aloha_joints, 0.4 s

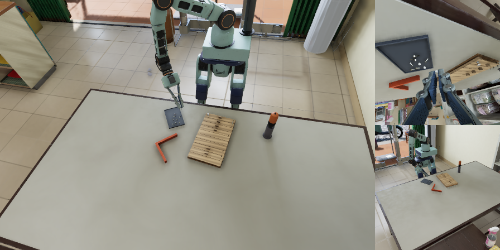R joints 54 56 -7 123 -96 -56 1, 381 -186 71, 61 47 -64, -61 79 -1, 6. Torso joints 408. Base. Camera 1201 130 1025, -57 -20 -80, -23 97 -8
[0.945, 0.974, -0.114, 2.140, -1.677, -0.976, 0.024, 0.04, 0.408, 0.000, 0.000, 0.000]

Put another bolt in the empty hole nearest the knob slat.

[0.630, 0.746, 0.001, 2.420, -1.133, -0.591, -0.039, 0.04, 0.408, 0.000, 0.000, 0.000]
